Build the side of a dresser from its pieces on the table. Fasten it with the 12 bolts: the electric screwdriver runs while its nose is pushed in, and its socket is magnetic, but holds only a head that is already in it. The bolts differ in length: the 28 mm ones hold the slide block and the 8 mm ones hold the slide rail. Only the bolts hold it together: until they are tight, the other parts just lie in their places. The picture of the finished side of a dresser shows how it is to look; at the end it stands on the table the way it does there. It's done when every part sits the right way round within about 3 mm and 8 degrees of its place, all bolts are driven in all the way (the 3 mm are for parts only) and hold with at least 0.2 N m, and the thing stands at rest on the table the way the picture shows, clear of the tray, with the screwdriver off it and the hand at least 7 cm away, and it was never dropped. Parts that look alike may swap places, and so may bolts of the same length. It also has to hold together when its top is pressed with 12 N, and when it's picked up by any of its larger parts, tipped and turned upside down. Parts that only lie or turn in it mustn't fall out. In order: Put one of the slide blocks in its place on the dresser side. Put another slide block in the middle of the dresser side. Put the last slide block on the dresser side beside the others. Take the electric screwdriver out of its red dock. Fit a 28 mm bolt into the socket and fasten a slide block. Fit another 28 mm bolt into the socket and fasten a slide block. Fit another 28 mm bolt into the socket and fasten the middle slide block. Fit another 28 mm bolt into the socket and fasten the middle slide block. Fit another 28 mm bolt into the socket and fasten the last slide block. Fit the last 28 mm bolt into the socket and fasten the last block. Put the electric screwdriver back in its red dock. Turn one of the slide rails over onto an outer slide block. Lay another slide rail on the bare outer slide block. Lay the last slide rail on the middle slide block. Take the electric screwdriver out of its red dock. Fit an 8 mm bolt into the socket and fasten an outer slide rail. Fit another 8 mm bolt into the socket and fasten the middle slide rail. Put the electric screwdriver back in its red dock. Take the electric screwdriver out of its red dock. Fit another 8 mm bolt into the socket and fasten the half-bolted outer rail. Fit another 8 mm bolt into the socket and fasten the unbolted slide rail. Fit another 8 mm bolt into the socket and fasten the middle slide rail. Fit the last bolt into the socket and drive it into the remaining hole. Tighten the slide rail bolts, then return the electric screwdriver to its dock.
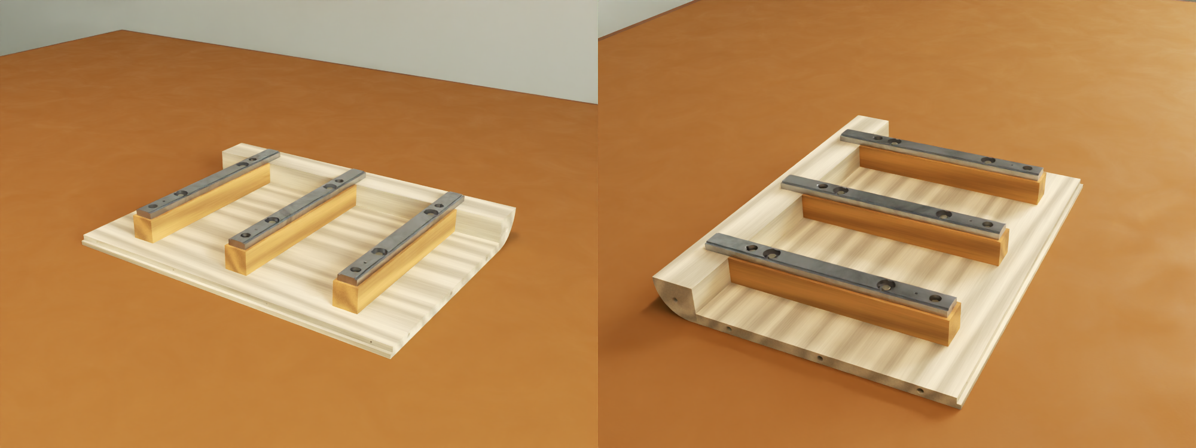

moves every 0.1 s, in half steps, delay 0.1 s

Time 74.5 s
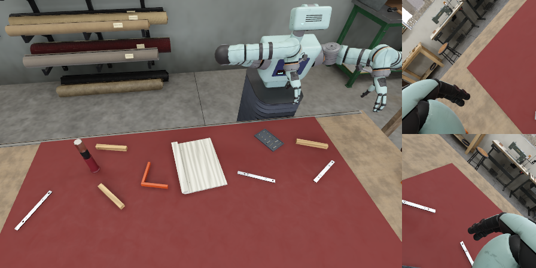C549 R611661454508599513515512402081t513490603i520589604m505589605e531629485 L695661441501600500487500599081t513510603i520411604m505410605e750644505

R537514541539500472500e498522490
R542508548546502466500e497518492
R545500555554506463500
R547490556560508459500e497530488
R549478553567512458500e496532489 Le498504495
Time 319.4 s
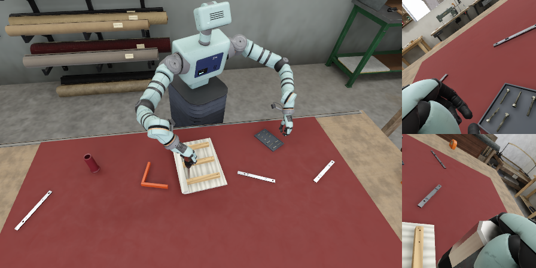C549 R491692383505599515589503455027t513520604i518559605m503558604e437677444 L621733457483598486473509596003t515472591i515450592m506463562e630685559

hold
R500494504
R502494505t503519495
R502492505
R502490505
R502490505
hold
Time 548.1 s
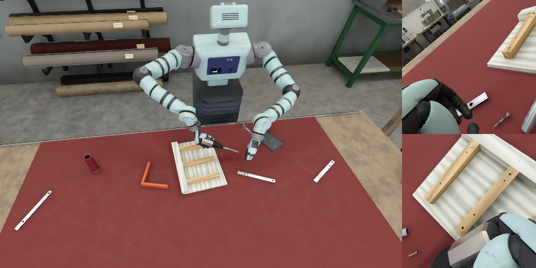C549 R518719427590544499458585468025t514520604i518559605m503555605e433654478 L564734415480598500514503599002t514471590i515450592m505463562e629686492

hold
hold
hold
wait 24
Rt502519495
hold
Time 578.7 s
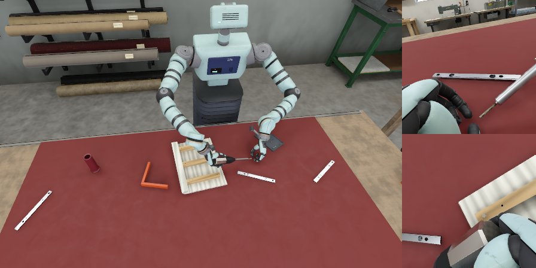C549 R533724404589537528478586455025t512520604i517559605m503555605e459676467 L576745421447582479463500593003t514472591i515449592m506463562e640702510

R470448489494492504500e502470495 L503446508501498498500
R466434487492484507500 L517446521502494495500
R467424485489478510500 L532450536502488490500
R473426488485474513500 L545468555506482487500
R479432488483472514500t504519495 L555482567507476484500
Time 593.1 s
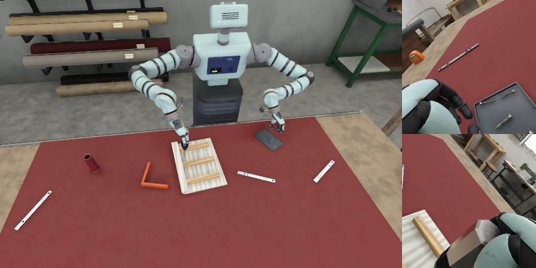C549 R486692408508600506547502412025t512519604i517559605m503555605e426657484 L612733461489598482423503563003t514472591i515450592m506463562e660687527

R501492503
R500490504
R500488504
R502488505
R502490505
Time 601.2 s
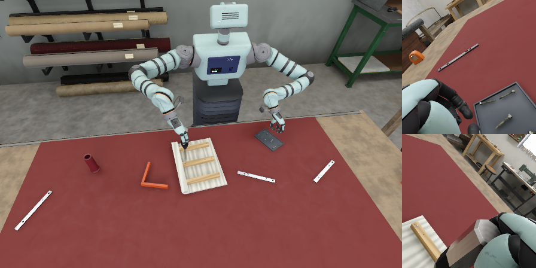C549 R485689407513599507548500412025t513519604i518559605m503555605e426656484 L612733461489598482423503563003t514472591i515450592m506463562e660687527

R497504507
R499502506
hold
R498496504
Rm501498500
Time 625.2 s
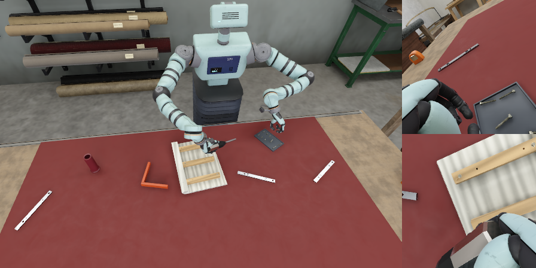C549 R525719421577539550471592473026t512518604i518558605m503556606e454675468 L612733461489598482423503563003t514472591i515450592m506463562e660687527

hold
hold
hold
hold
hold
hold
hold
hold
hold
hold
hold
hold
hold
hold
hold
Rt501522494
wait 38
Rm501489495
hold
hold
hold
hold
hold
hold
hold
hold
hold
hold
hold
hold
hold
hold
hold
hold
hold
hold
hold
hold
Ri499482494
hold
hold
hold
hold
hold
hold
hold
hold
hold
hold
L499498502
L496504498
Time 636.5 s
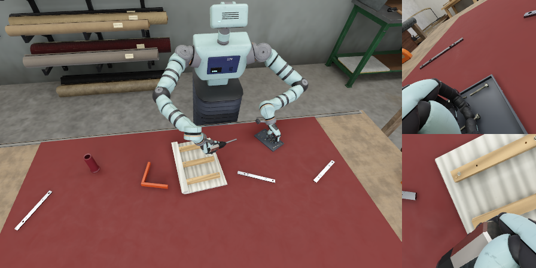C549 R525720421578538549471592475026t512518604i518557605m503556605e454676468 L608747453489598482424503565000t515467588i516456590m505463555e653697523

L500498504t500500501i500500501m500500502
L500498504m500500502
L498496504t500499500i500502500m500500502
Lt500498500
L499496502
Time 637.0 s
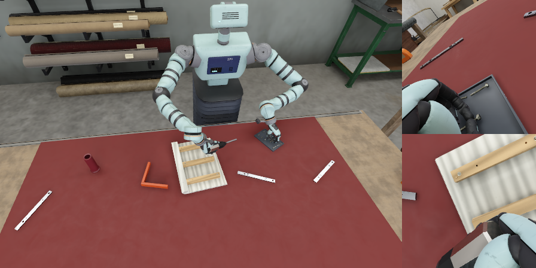C549 R525720421578538549471592475026t512518604i518557605m503556605e454676468 L608747453489598483424503565000t515467589i516455591m505463558e653697523

Rt502522494
L499496502i500503499
Lt500497499
L501494503t500496499i501504498
Lt500495498i501505497
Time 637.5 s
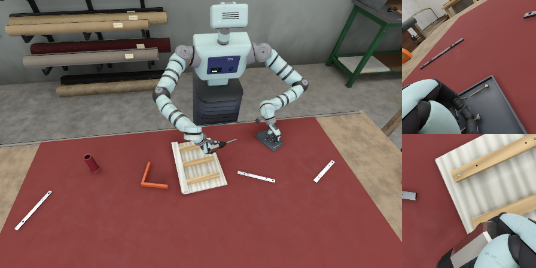C549 R525720421578538549471592475026t512518604i518557605m503556605e454676468 L608747453489598483424503565000t515467589i516456591m505463559e653697523

L498496504i501506497
Lt501494497m500500499
Lt501493497i502507496
L499494502t501493496
L497490501t501492496i501508495m500500499
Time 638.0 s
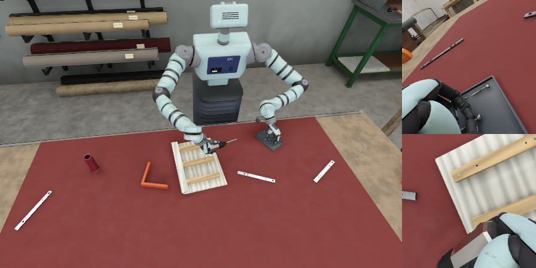C549 R525720421578538549471592475026t512518604i518557605m503556605e454676468 L608747453489598483424503565000t515466590i519456592m505463558e654697523

L499486502t502491495i498508495
L501484503t503490495i498509494
L501484503t503490494i503510493
Rt502522494 L499486502t503489493i503511492m500500499
L499490502
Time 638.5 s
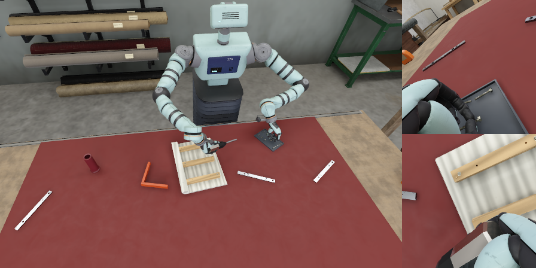C549 R525720421578538549471592475026t512518604i518557605m503556605e454676468 L608744453489598483424503565000t514466590i516456592m505463557e654696523

Lt503488493i503512492
Lt503488492i503513491
Lt503487492m500499499
Lt503486491i503513490
Li503514490
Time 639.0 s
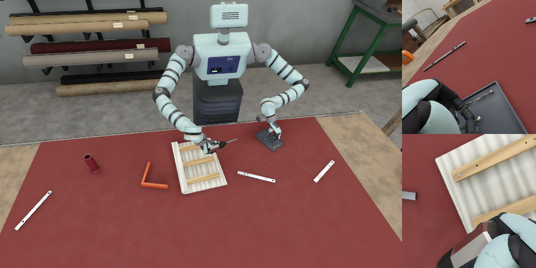C549 R525720421578538549471592475026t512518604i518557605m503555605e454676468 L608743453489598483424503565000t514466590i516456592m505463556e654695523

Lt503485490i503514489m500500499
Li503515489
Lt504484489i504515488
Li504516488m500500499
Li504516487
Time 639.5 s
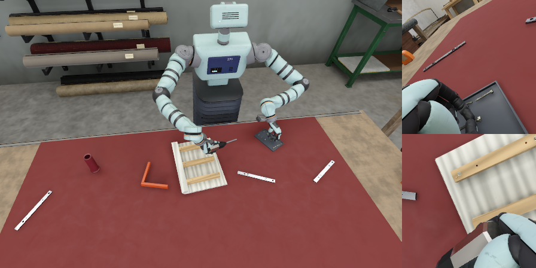C549 R525720421578538549471592475026t512518604i518557605m503555605e454676468 L608743453489598483424503565000t514466590i516456592m505463555e654695523

Lt504483488
Li504517486m500500499
Lt504482487
hold
Rt502522494
L492496503
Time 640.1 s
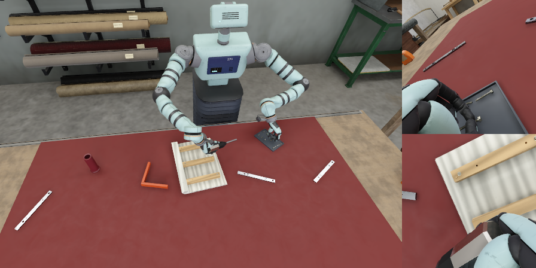C549 R525720421578538549471592475026t512518604i518557605m503555605e454676468 L608743453489598483424503565000t514466590i516456592m505463553e654695523

L482498505500502500500
L465500509500504500500e486508483
L448500509499506502500
L433500512502508501500
L423496511502510501500
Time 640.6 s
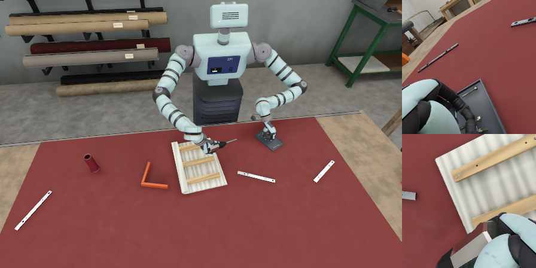C549 R525720421578538549471592475026t512518604i518557605m503555605e454676468 L599744454488598483426503567000t514466590i516456592m505463553e651698520

L416494511501510503500
L412496511501510503500e445530462
L417498513502508501500
L428500514500508500500
L446504513e457532494
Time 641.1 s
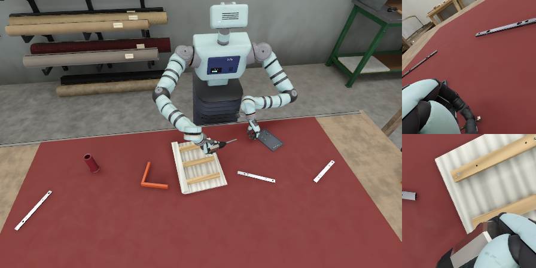C549 R525720421578538549471592475026t512518604i518557605m503555605e454676468 L575744458486598486433501574000t514466590i516456592m505463553e635708510

L465506510500504500500e467532505
L483510508498504499500
L496514505e491518511
L499512502498500499500
L501508503t504483489i504516488e493514510
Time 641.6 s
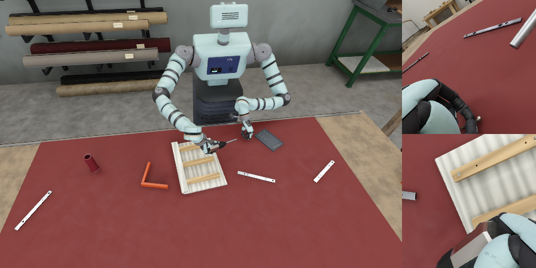C549 R525720421578538549471592475026t512518604i518557605m503555605e454676468 L570747459486598485434502575000t514466590i516456592m505463553e630714512

L501506503498500499500t502492496i502508495
L501506503t500501500i500500501e492514512
Li500499500
Lt500502500i500498500
Lt500503500i500497500
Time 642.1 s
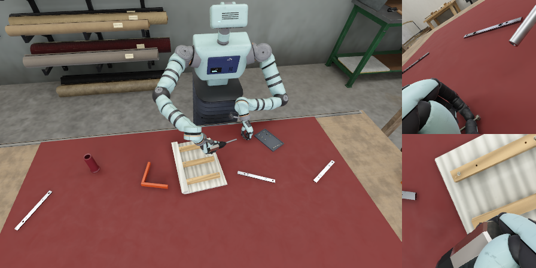C549 R525720421578538549471592475026t512518604i518557605m503555605e454676468 L570748459486598484434503575000t514467589i516455591m505463553e628717515

Lt500505501i500495501
Lt500506501i500495501
Lt499506502i499494502
Lt499506502
Li499496502
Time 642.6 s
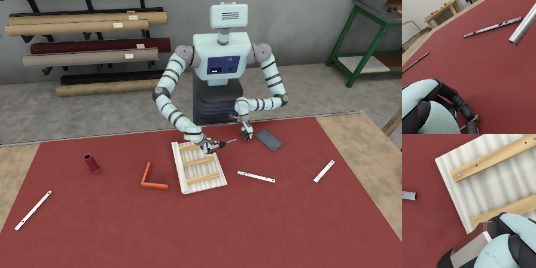C549 R525720421578538549471592475026t512518604i518557605m503555605e454676468 L570748459487598484434503575001t514470589i516451591m505463553e628717515

Lt499505503i499496502
Lt500505503m500500502
Lt501502501i499500500m500501509
Lt501497499i501505498m500501507
Lt501493498i501508496m500500502
Lt501491497i502509496m500500497
Lt502487495i503511494
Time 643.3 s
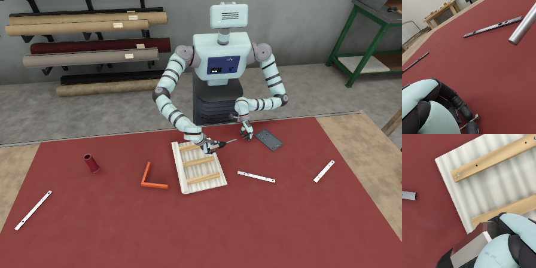C549 R525720421578538549471592475026t512518604i518557605m503555605e454676468 L570748459486598484434503575000t515469588i516454589m506464560e628718515

L501500503t501491496i501509496m500500497
Lt502488494i503511493
Lt502487492i503513491m500500497
Lt502485491i502515490
L501500503m500499498
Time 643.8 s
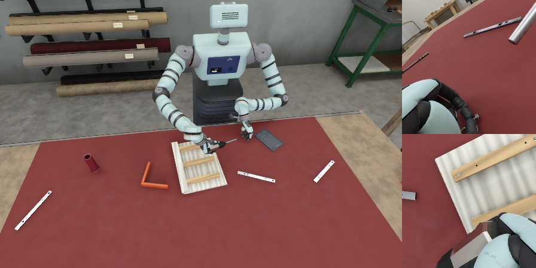C549 R525720421578538549471592475026t512518604i518557605m503555605e454676468 L570748459486598484434503575000t515467588i516456589m506463555e628717515

hold
L501500503m500499499
L501498503t502484490
L502498501
hold
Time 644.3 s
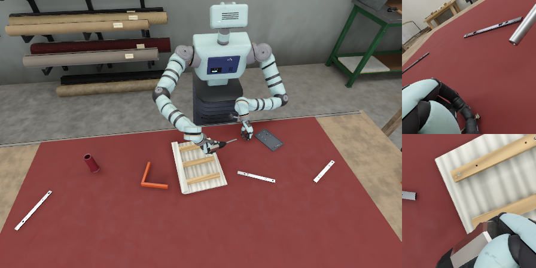C549 R525720421578538549471592475026t512518604i518557605m503555605e454676468 L570748459486598484434503575000t515467589i516456590m506462553e628718516

hold
L502496501
hold
L499496502
hold
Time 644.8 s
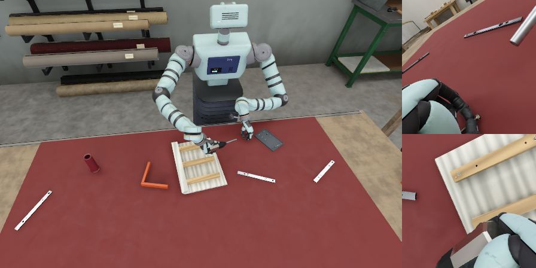C549 R525720421578538549471592475026t512518604i518557605m503555605e454676468 L570748459486598484434503575000t515467589i516456590m506462553e628717515

L499496502
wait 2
L501496503
L501494503
hold
L500492504
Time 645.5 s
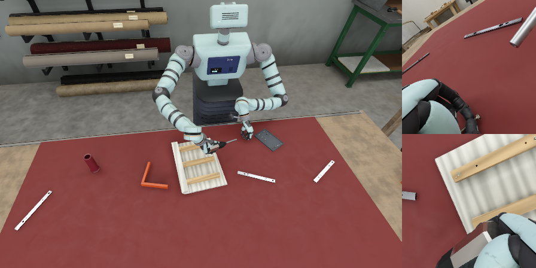C549 R525720421578538549471592475026t512518604i518557605m503555605e454676468 L570747459486598484434503575000t515466589i516456590m506462553e628717515

L500490504e493508506
L499488502
L501488503e488512508
L501486503
L499488502
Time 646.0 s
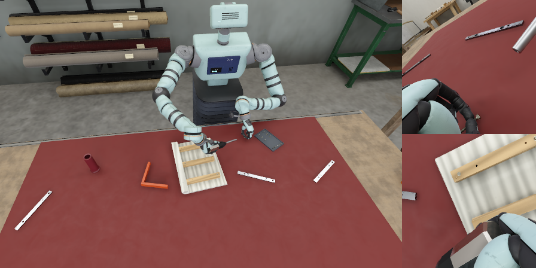C549 R525720421578538549471592475026t512518604i518557605m503555605e454676468 L570745459486598485434503575000t515466589i516456590m506462553e626720517

hold
hold
L501496503
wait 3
Rm502489496 Lt502485490
Rt502521495m502490496 Lt502487491i503513490
L501496503497500503500t501488493i502512492
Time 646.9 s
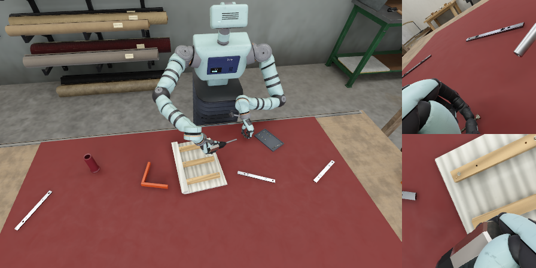C549 R525720421578538549471592475026t512518604i518557605m503555605e454676468 L570744459486598484434503575000t515467589i516456590m506462553e626720517

Rt501520495m500490496 L501498503494500508500t501489493i502511492
Ri498483494 L501500503490500513500i502510493
R503496503 L503500503485500518500t502490494
R506496507 L503502503484500521500
R513498510500498500500 L502502505483502523500
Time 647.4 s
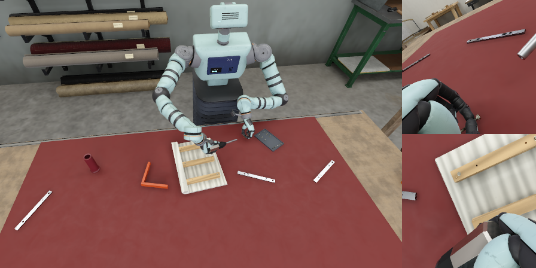C549 R525720421578538549471592475027t513518605i517558605m503556606e454676468 L570745459478595477434503575000t515467589i516456590m506462553e631719520

R519500515499498502500i500484495 L502502505483502523500
R526504520498498504500 L503502503485500519500t501491495i502509494
R531510525498498504500 L500500504486500516500e514506528
R530510527498496504500 L498498504490500513500
R528508526 L501498503494500508500
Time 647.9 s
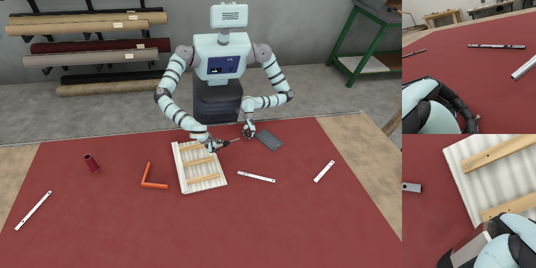C549 R531722425577540550470591473027t513518605i517558605m503556606e456677468 L570746459460585464434501575000t515467589i516456590m506462553e638718527

R520504518499498502500
R512502512499498502500
R506498507t500519495
hold
hold
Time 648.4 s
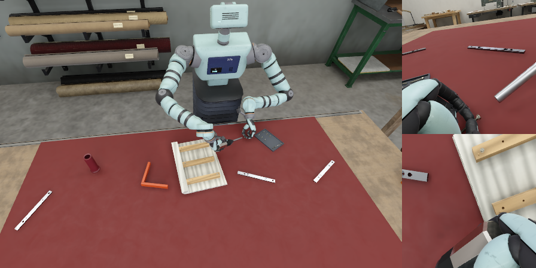C549 R536724429575542552468591472027t513518605i517558605m503556606e458678468 L570746459457582462434500575000t515467589i516456590m506462553e639718528

hold
L499498502
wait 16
Rt500519495
R501496503
R504498506
R507500510
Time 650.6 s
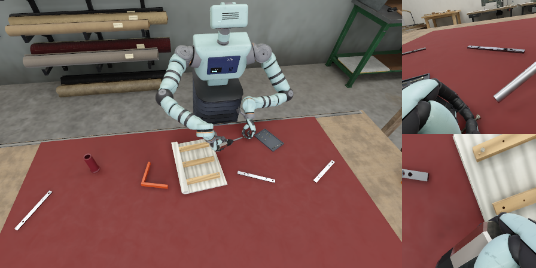C549 R536725429575542552469591472027t512518604i517558605m503556606e458678468 L570746459457582462434500575000t515467589i516456590m506462553e639718528

R508506510
R510508511
R510508511
R508506510
R506502507
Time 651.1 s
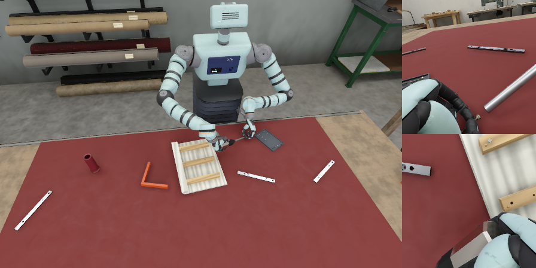C549 R539727432575542552469591472027t512518604i517558605m503556606e459680468 L570746459457582462434500575000t515467589i516456590m506462553e639718528

R502498505 L499494502
hold
hold
R499496502
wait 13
R499494506
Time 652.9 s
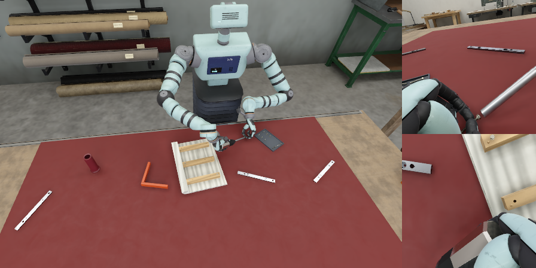C549 R540728432575542552468591472027t512518604i517558605m503556606e459681468 L570745459457582462434500575000t515467589i516456590m506462553e639718528

R501492507
R501492507
R502492510
R502496510
R504498506
